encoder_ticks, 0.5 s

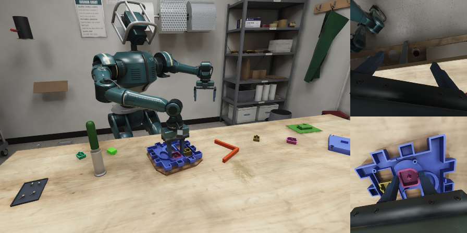R joints 79 23 -92 60 -96 78 55, 584 -162 44, 1 1 -100, -29 -96 -1, 47. L joints 54 65 -49 123 82 -104 -1, 371 290 157, 0 0 -100, 79 61 0, 110. Torso joints 354. Base. Camera 1083 -605 466, -70 62 -35, 67 74 -2
2942,2305,1000,2729,956,2941,2673,47,2660,2793,1493,3446,2980,864,2035,110,354,0,0,2048

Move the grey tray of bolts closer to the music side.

2997,2351,1019,2784,978,3000,2678,87,2661,2793,1493,3447,2980,864,2036,110,354,0,0,2048
